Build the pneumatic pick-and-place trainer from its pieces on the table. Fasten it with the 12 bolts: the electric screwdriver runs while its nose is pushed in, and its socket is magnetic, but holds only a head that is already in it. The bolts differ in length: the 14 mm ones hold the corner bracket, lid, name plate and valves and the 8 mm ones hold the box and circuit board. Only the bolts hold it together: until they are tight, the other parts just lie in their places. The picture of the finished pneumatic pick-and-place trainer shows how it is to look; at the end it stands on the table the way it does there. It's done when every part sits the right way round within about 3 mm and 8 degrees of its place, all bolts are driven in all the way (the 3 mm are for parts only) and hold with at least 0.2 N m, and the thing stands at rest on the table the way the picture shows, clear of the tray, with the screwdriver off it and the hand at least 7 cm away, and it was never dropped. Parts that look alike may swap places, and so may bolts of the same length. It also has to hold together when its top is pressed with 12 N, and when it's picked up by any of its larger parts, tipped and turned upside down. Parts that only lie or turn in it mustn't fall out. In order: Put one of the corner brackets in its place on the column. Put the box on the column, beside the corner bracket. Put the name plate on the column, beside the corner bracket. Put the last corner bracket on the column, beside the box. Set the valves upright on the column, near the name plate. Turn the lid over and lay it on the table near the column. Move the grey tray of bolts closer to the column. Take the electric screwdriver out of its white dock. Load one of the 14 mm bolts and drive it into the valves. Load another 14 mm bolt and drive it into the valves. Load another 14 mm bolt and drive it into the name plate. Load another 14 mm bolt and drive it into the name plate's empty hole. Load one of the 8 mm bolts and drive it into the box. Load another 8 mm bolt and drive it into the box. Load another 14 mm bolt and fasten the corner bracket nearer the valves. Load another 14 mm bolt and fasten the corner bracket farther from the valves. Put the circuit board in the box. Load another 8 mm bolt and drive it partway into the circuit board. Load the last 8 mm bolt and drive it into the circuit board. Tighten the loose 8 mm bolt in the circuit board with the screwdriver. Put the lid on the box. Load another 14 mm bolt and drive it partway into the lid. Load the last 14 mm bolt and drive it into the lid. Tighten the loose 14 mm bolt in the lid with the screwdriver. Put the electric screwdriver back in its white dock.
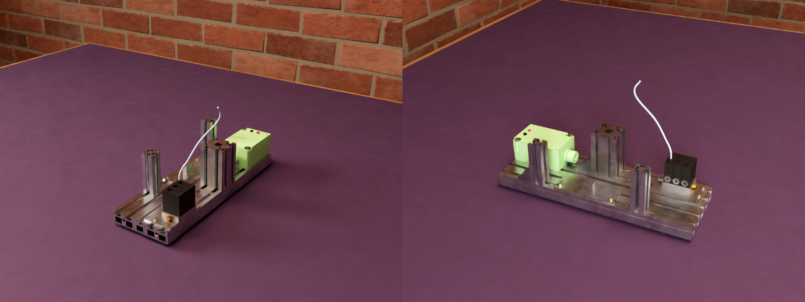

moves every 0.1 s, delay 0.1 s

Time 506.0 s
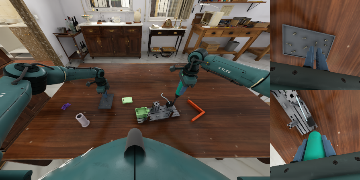C546 R569599343499600499509501600037e615547284 L443634363500600501500499600008e415544303 E500545

R500501500
R500501500
R500501500
hold
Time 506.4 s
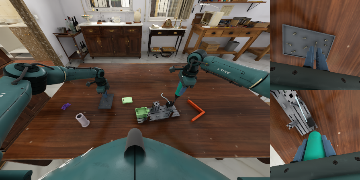C546 R569600344499600499509501600037e615547284 L443634363500600501500499600008e415544303 E500545

R500499500
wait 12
R500501500
R501503500
R501505500
R501506500
hold
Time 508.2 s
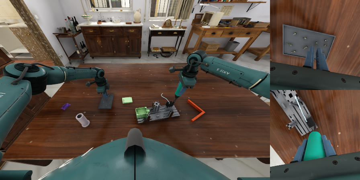C546 R569601344499600499509501600037e615547284 L443633364500600501500499600008e415544304 E500545

R500505500
R500506500
R501506500
hold
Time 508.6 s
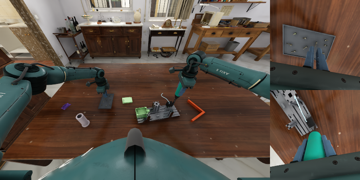C546 R569601344499600499509501600037e615548284 L443634364500600501500499600008e415544304 E500545

R500506500
hold
R500506500
R500507500
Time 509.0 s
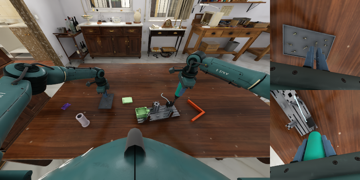C546 R569602344500600499509501600037e615548284 L443634364500600501500499600008e415544304 E500545

hold
hold
hold
hold
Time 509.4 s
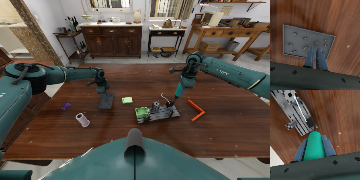C546 R569602344500600499509501600037e615548284 L443633364500600501500499600008e415544304 E500545

hold
hold
R500507500
hold
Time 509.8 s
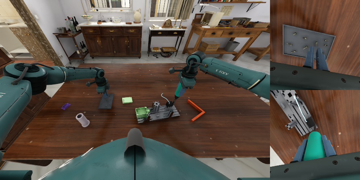C546 R569602344500600499509501600037e615548284 L443633364500600501500499600008e415544304 E500545

hold
hold
hold
R500507500
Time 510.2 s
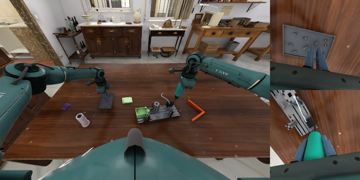C546 R569602344500600499509501600037e615548284 L443633364500600501500499600008e415544304 E500545

hold
hold
hold
R500507500
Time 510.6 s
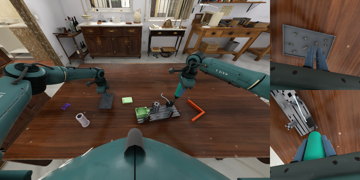C546 R569602344500600499509501600037e615548284 L443633364500600501500499600008e415544304 E500545

hold
hold
hold
R500507500
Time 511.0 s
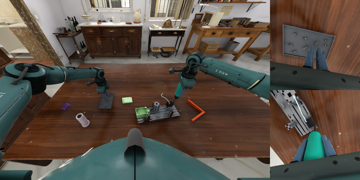C546 R569602344500600499509501600037e615548284 L443633364500600501500499600008e415544304 E500545

hold
hold
R500507500
hold
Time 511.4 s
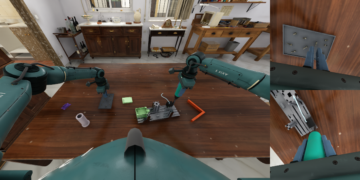C546 R569603344500600499509501600037e615548284 L443633364500600501500499600008e415544304 E500545

hold
R500507500
hold
hold
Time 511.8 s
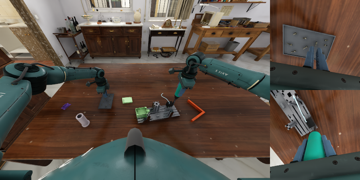C546 R569603344500600499509501600037e615548284 L443633364500600501500499600008e415544304 E500545

R500507500
hold
R500507500
hold
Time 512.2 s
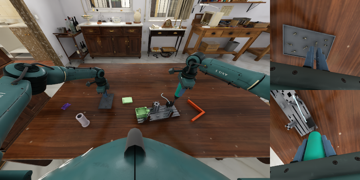C546 R569603344500600499509501600037e615548284 L443633364500600501500499600008e415544304 E500545

hold
R501508500
hold
R500507500
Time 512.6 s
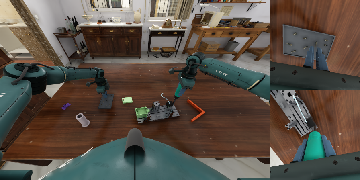C546 R569603344499600499509501600037e615548284 L443633364500600501500499600008e415544304 E500545

hold
hold
hold
hold
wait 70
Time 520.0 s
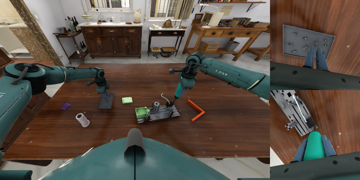C546 R569603344500600499509501600037e615548284 L443633364500600501500499600008e415544304 E500545

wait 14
R500506500
R500505500
R500503500 L500503501
R500499500 L500506501
R500495499 L501511500
R500490499 L501513500
R500484500 L500512500
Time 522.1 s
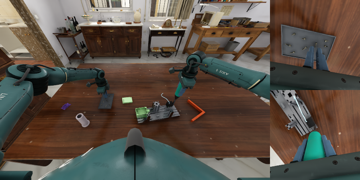C546 R569602344500600499509501600037e615548284 L443636364500600501500499600008e415546304 E500545

R500478500 L499509500
R500479500 L500507500
R500482500 L500505500
R500487501 L500503500
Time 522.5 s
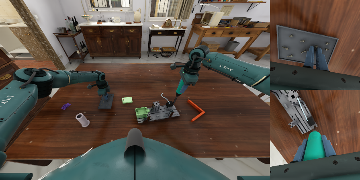C546 R569594344500600499509501600037e615545284 L443640364500600501500499600008e417549304 E500545

R500492500 L500502500500500500492
hold
hold
hold
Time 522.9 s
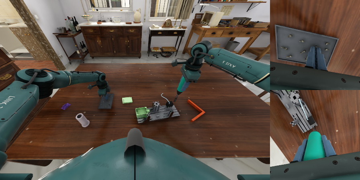C546 R569591344499600499509501600037e615544284 L443640364500600501500499600002e417549304 E500545

L500501499
L500498499
L500494500500501500500
L500486505503503500500
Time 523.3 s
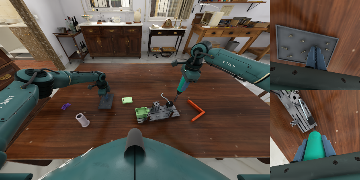C546 R569591344500600499509501600037e615544284 L443640364500600501500499600002e417549304 E500545

L502481512506507501500
L505476522512513502500
L510475529517519502500e498482501
L515474535522525503500
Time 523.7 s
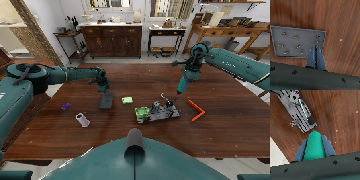C546 R569591344500600499509501600037e615544284 L445630372499599516518484597002e415542304 E500545

R500497500 L522475537525529503500
R500493500 L529477534527531503500
R498490500500501500500 L535480529527531503500
R494485501500503500500 L541482524527531503500e501502500
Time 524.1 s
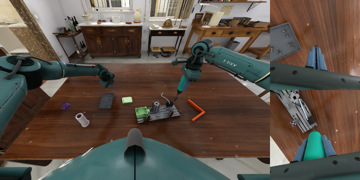C546 R569589344500600499509501600037e615543284 L455622384507589546552457574002e415538304 E500545

R487482504500506500500e492492509 L546484519527531503500
R475482509500511500500 L547487513527530503500e502513500
R464484514500516500500e475489523 L550487507527531503500
R454492516500520500500 L551494500526531503500
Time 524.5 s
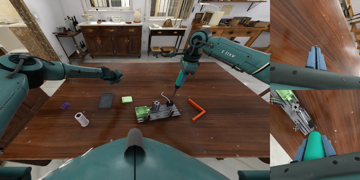C546 R560579347499600499524501597037e608537291 L476611392533564570579441516002e416539304 E500545

R449491519501523500500 L550492496527531503500e498546491
R447493519501524500500e456496528 L548497489527531503500
R447494520500524500500 L544501485528530503500e506556483
R447496520500524500500e450499523 L542508479527530503500e512556480
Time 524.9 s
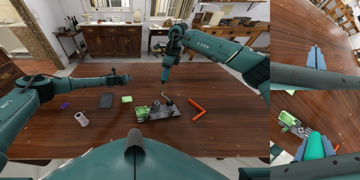C546 R538577355499600499555501583037e590535302 L497610388563539568576450459002e416560301 E500545

R449495520501523500500 L537508474527530503500
R456501515501520500500 L532515466527530503500e518543481
R466504513501516500500 L527518463526530503500
R478506508501510500500 L521516464524527503500
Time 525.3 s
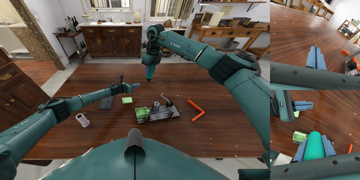C546 R520580362499600500577501564037e571537308 L512619375587520545549478416002e423580293 E500545

R488509504500505500500 L514515467520523502500
R496508502 L508511476514516501500
R499506501500501500500 L504508484508510501500
L501503493504504501500
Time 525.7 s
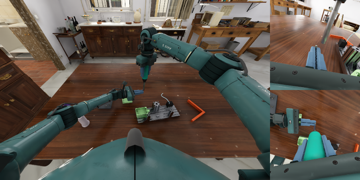C546 R516584363500600500580500560037e567539309 L516624365595514527527499404002e428585291 E500545

R500500499
L500500500500500500500
hold
hold
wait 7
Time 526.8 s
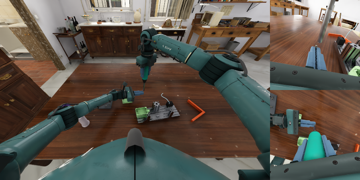C546 R516584363499600500580500560037e567539309 L516624364596514526526500403002e428585291 E500545

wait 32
R500499500
R500500501
R499502502
R498504502
R498504501 L500499500
R499503501
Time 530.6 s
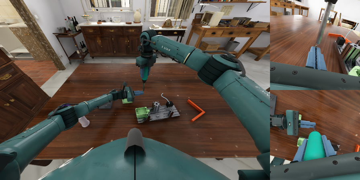C546 R516586364499600500580500560037e567539309 L516624364596514526526500403002e428585291 E500545

R500502501
R500501500
hold
hold
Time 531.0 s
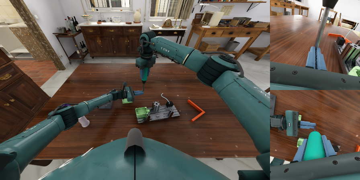C546 R516587364499600500580500560037e566540309 L516624364596515526526500403002e428585291 E500545

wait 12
R500499500
hold
hold
R500500500
R500501500500498500500
R500500500500495501500
R500500500500492501500
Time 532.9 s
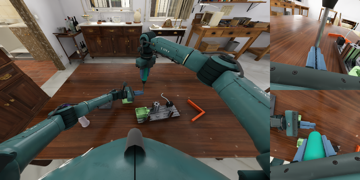C546 R516587364500600500579500561037e566540309 L516624364596515526526500403002e428585291 E500545

R500500500500490500500
R499500500500489500500
R499500500500489500500
R500500499500489500500
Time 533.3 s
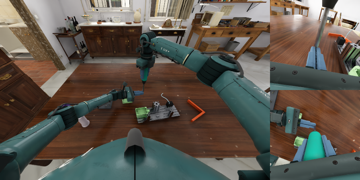C546 R516587364500600500569501572037e566540309 L516624364596515526526500403001e428585291 E500545

R500500499500489501500
R500500499500488501500
R500500500500488500500
R499499500500489500500
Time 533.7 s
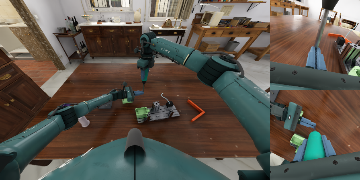C546 R516588364499600500558500581037e567540309 L516624364596515525526500403001e428585291 E500545

R500499500500489500500
R500499500500489501500
R500499499500488501500
R500499499500488500500
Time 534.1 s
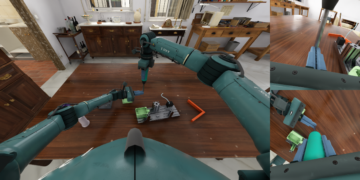C546 R516588364499600500542501591037e567540309 L516624365596515526526500403001e428585291 E500545

R499499499500488500500
R500499500499489500500
R500499500499489501500
R500499499500489501500
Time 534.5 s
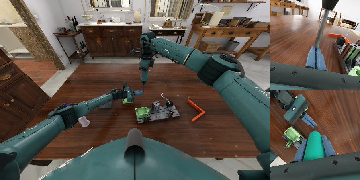C546 R516588364500600499526501597037e566540309 L516624364596515525526500403002e428585291 E500545

R500499499500489500500
R500499499500488500500
R500499500499489500500
R500499500499489500500
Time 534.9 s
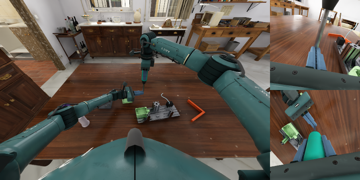C546 R516588364500600500510500600037e567540309 L516624364596514525526500403001e428585291 E500545

R500499499500489500500
R500499499500488500500
R500499499499488500500
R500499500499489500500
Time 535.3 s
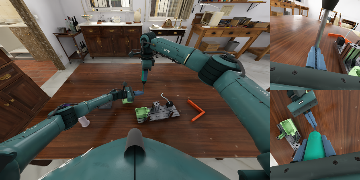C546 R516588364500600500493500600037e567540309 L516624364596515525526500403002e428585291 E500545

R500499499500490500500
R500499499500491500500
hold
R500499500499498500500
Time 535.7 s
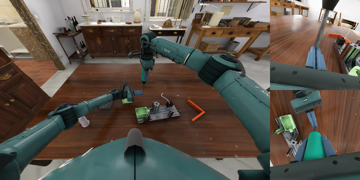C546 R516588364500600500479500598037e567539309 L516624364596515526526500403001e428585291 E500545

hold
R500499499
R500500499
hold
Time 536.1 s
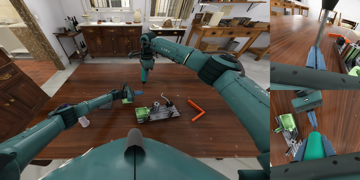C546 R516588364500600500478500598037e567539309 L516624364596515525526500403001e428585291 E500545

hold
hold
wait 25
L500500500500500500514
L500500500500500500513
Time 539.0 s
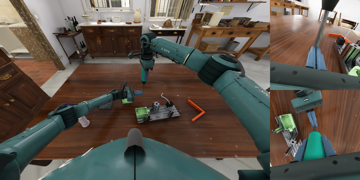C546 R516588364500600500478500598037e567540309 L516624364596515525526500403001e428585291 E500545

hold
hold
L499500499
R500498500 L496500499
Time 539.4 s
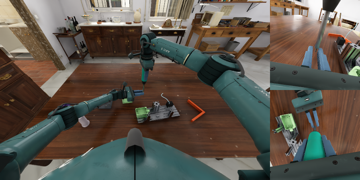C546 R516588364500600499478501598037e567540309 L516624365596515525526500403014e428585291 E500545

L492499498
R500497500 L486498496499499500500
R501497499 L480498496497497501503
R503497498 L475499497493493502500
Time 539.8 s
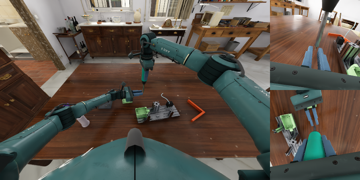C546 R516588364500600499478501598037e567539309 L511623363595515526527499404014e421584290 E500545

R507496496500501500500 L472500498488488503496
R515495493500502500500 L469501498482481505500
R523495489500504500500 L469502500477477506500
R532495485500505501500 L469503500475475507500
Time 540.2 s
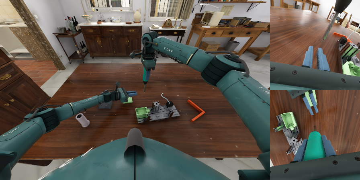C546 R519587362500600499480501598037e571539308 L501623363589525539543485411013e410580287 E500545

R538495482500506501500 L468504500475474507500
R542494481499507500500 L466504499474473507500
R541494480499507500500 L465505498474474507497e502434523
R541494481499507500500 L464505498474474508506
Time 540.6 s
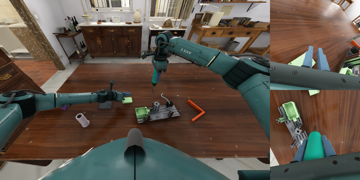C546 R534585356499600499488500599037e588540303 L488625362567550555574463443013e400559292 E500545

R540495482500507500500 L466505497475475508500
R535495484500506500500 L471503498478477507500e529444517
R530495486499505500500 L475503497481480506500
R526496488499504500500 L477502498483482506500e531462510
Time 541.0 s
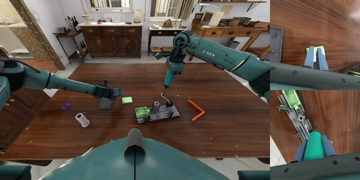C546 R550583348499600500498500600037e603540295 L473626361542574553590459487009e407534300 E500545

R523497489500504500500 L480501498485485505500e520476505
R522498489500503499500 L482501498485486504500e511488502
R521498490500503499500 L483501497486486504500e503496501
R520501491500503500500 L482501496484484504500e494506499
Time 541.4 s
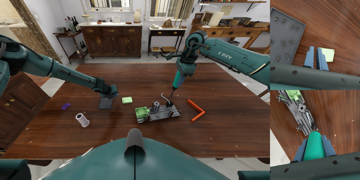C546 R562582343500600499504501600037e612539287 L463627359522589540592467521009e415523302 E500545

R520507490500504500500 L475502494479479505500e486518497
R518515491499503500500 L470504492476476506500e486526497
R511519495 L472504492478477506500e492526499
R505522498 L477507492481481505500e497525501
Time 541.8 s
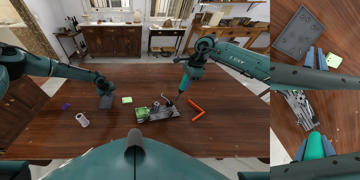C546 R570586339499600499508501600037e617542281 L453628357507598517582485555009e410531301 E500545

R501519500 L485510494487487504500e500523501
R499513500 L491511497493493502500
R499509499 L497511498497497501500e500515500
R500502500e500498499 L500504501
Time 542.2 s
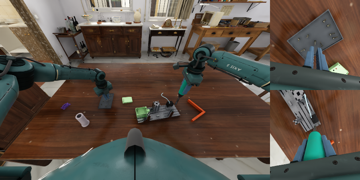C546 R570593339499600498508502600037e618544281 L447631355501600501572499569009e410538302 E500545

R500500500 Le499506499
L500500501
hold
hold
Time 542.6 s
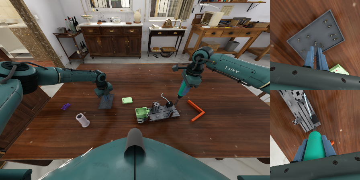C546 R570596339499600499508501600037e618545281 L447634355501600500572499569009e410542302 E500545

hold
hold
hold
hold
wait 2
